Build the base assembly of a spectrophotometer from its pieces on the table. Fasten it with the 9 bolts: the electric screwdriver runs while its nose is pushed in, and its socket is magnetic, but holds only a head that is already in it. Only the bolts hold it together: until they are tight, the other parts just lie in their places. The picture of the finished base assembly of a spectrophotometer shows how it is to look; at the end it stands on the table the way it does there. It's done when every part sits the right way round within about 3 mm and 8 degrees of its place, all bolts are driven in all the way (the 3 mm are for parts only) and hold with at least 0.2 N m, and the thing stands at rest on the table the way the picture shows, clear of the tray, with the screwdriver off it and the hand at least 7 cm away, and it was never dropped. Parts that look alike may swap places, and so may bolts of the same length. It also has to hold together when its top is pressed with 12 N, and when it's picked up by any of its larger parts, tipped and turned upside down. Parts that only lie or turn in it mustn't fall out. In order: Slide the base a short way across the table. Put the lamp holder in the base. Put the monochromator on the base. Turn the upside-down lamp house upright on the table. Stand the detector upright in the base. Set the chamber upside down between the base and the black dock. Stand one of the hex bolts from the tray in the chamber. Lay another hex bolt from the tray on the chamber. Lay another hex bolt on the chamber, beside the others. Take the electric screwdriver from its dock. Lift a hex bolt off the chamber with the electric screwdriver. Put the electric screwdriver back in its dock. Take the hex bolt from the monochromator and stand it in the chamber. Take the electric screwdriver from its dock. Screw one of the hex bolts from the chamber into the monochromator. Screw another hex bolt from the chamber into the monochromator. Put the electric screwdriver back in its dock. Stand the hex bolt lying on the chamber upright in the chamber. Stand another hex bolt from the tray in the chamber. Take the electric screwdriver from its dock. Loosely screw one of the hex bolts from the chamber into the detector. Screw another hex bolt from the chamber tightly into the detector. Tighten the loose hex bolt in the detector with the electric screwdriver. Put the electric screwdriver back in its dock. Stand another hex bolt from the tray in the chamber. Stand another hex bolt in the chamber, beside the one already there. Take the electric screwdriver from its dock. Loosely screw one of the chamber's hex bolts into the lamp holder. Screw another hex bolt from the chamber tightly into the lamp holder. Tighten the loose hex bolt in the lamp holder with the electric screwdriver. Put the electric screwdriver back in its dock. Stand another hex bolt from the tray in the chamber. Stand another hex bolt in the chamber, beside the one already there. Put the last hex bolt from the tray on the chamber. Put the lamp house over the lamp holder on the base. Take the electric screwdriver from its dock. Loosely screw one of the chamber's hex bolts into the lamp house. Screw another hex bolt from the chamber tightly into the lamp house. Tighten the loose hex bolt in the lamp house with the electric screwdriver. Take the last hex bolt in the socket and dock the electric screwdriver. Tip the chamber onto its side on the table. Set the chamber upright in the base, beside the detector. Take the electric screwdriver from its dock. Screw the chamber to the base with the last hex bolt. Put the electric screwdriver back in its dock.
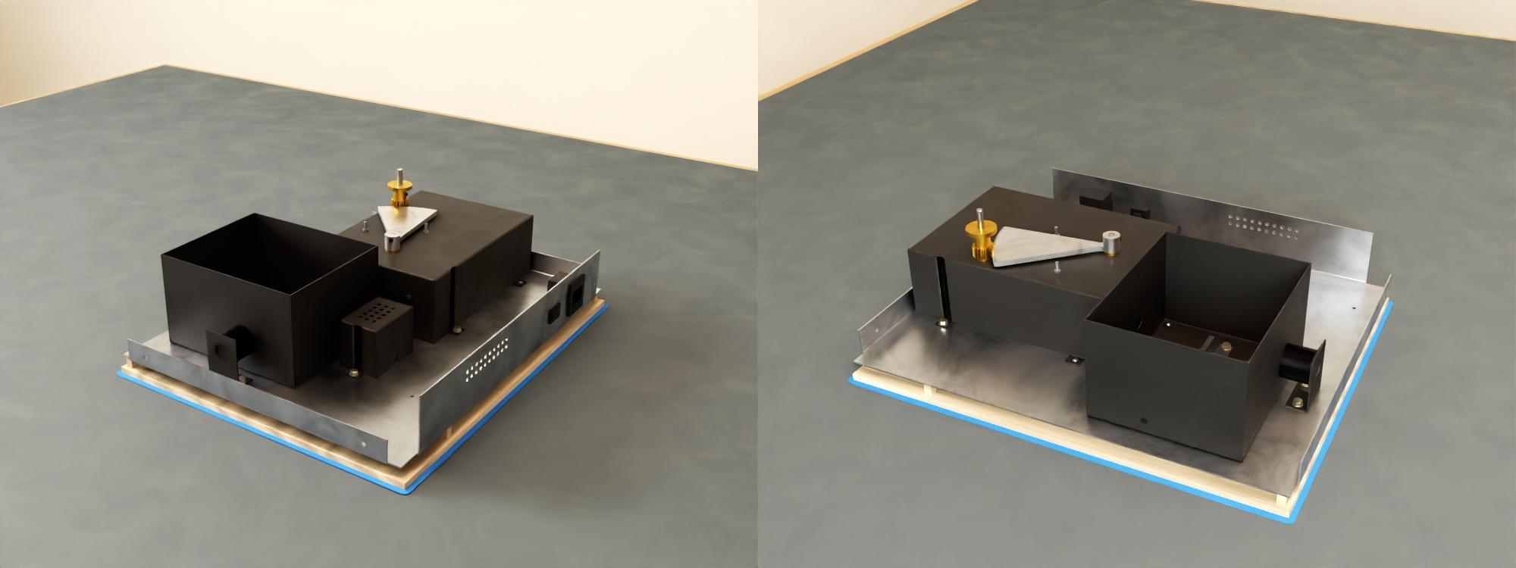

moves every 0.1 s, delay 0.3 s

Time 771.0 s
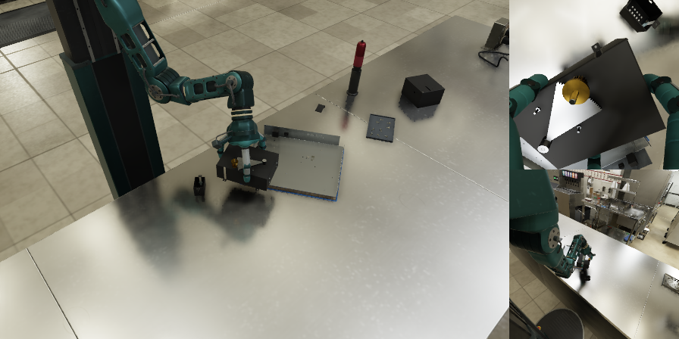C544 R494705477498600504483496598124t500429653i561535653m439535653e433664515

R526502538498496499500t498533500i469485500m541466495
R521503531498497498500t498533500i469485500m541466495
R515502523t498533500i469485500m541466495
R508500513499499499500t498532500i469485500m540466495
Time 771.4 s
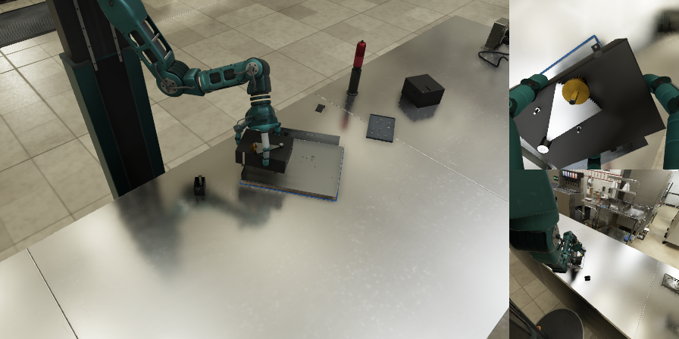C544 R507706494499600502477498597124t500429653i561535653m439535653e441661521

R503499505t498532499i469485499m540466495
Rt498533500i469485500m541466495
Rt498533500i469485500m541466495
Rt498533500i469485500m540466495
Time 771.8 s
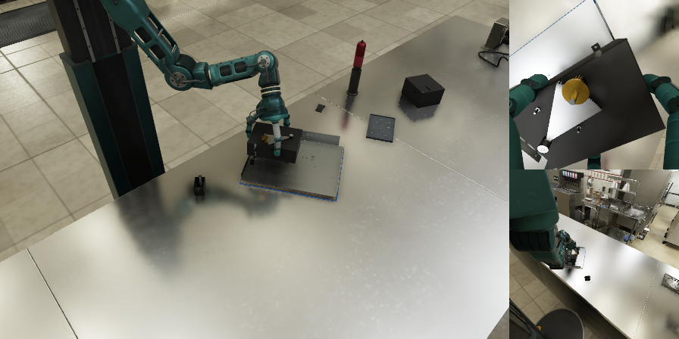C544 R513707502500600500475500597124t500429653i561535653m439535653e444659524

Rt498532500i470485500m540466495
Rt498532500i470486500m540466495
Rt498533500i470486500m540466495
Rt498533500i470486500m541466495
Rt498533500i470486500m540466495
Rt498532500i470486500m540466495
Rt498532500i470486500m540466495
Rt498533500i470486500m540466495
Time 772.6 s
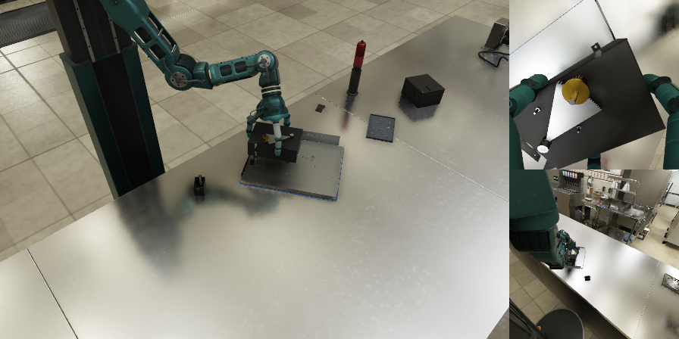C544 R513707502500600500475500597124t500429653i561535653m439535653e443659524

Rt498533500i471486500m540465495
Rt498533500i471486500m540465495
Rt498532500i471486500m540466495
Rt498532500i471486500m540466495
Rt498532500i471486500m540465495
Rt498533500i471486500m540465495
Rt498533500i471486500m540465495
Rt498532500i471487500m540465495
Rt498532500i471487500m539465495
Rt498532500i472487500m540465495
Rt498533500i472487500m540465495
Rt498533500i472487500m540465495
Rt498532500i472487500m539465495
Rt498532500i472487500m539465495
Rt498532500i472487500m539465495
Rt498533499i472487500m540464494
Rt498533499i472487500m540464494
Rt498532500i473487500m539465495
Rt498532500i473487500m539465495
Rt498532500i473487500m539465495
Rt498533499i473487500m539464494
Rt498533499i473487500m539464494
Rt498532500i473488500m539464495
Rt498532499i473488500m538465495
Rt498532499i473488500m538465495
Rt498532499i473488500m538464495
Rt498532500i473488500m538464495
Rt498532500i473488500m538464495
Rt498532500i474488500m538464495
Rt498532500i474488500m538464495
Rt498532500i474488501m538464495
Rt498532500i474488501m538464495
Rt498532500i474488501m538464495
Rt498532500i474488501m538464495
Rt498532500i474488501m538464495
Rt498532500i474488501m538464495
Rt498532500i474488501m538464495
Rt498532500i474488501m538464495
Rt498532500i474488501m537464495
Rt498532500i474488501m537463495
Rt498532500i474488501m538463495
Rt498532500i474488501m538463495
Rt498532500i474489501m537463495
Rt498532500i474489501m537463495
Rt498532500i474489501m537463495
Rt498532500i474489501m537463495
Rt498532500i474489501m537463495
Rt498532500i474489501m537463495
Rt498532500i474489501m537463495
Rt498532500i474489501m537463495
Rt498532500i474489501m537463495
Rt498532500i474489501m537463495
Rt498532500i474489501m537463495
Rt498532500i474489501m537463495
Rt498532500i474489501m537463495
Rt498532500i474489501m537463495
Rt498532500i474489501m537463495
Rt498532500i474489501m537463495
Rt498532500i474489501m537463495
Rt498532500i474489501m537463495
Rt498532500i474489501m537463495
Rt498532500i474489501m537463495
Rt498532500i474489501m537463495
Rt498532500i474489501m537463495
Rt498532500i474489501m537463495
Rt498532500i474489501m537463495
Rt498532500i474489501m537463495
Rt498532500i474489501m537463495
Rt498532500i474489501m537463495
Rt498532500i474489501m537463495
Rt498532500i474489501m537463495
Rt498532500i474489501m537463495
Rt498532500i474489501m537463495
Rt498532500i474489501m537463495
Rt498532500i474489501m537463495
Rt498532500i474489501m537463495
Rt498532500i474489501m537463495
Rt498532500i474489501m537463495
Rt498532500i474489501m537463495
Rt498532500i474489501m537463495
Rt498532500i474489501m537463495
Rt498532500i474489501m537463495
Rt498532500i474489501m537463495
Rt498532500i474489501m537463495
Rt498532500i474489501m537463495
Rt498532500i474489501m537463495
Rt498532500i474489501m537463495
Rt498532500i474489501m537463495
Rt498532500i474489501m537463495
Rt498532500i474489501m537463495
Rt498532500i474489501m537463495
Rt498532500i474489501m537463495
Rt498532500i474489501m537463495
Rt498532500i474489501m537463495
Rt498532500i474489501m537463495
R499499500t498532500i474489501m537463495
R498504500t498532500i474489501m537462495
R497512500500499499500t498532500i474489501m537462495
R498516500t498532500i474489501m537463495
R499516500500500499500t498532500i474489501m537463495
R500512499t498532500i474489501m537463495
R500508499t498532500i474489501m537462495
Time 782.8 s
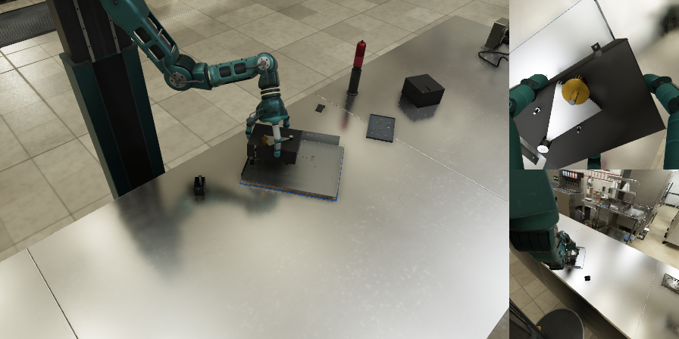C544 R512711502500600500474500597124t500429653i561535653m439535653e442660524

R500505500t498532500i474489501m537462495
R500504500t498532500i474489501m537463495
R500504500t498532500i474489501m537463495
R500503500t498532500i474489501m537463495
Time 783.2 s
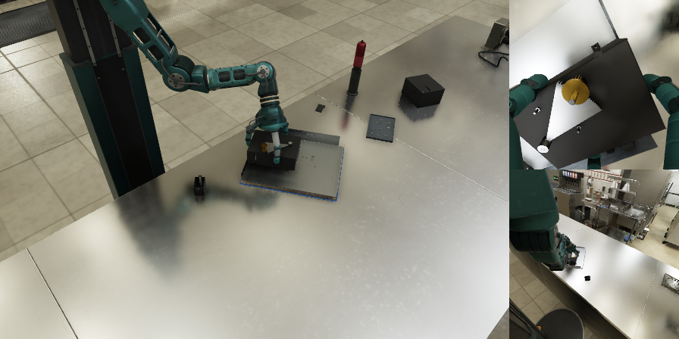C544 R512716502500600500474500597124t500429653i561535653m439535653e442660524

R500502500t498532500i474489501m537462495
Rt498532500i474489501m537462495
Rt498532500i474489501m537463495
Rt498532500i474489501m536463495
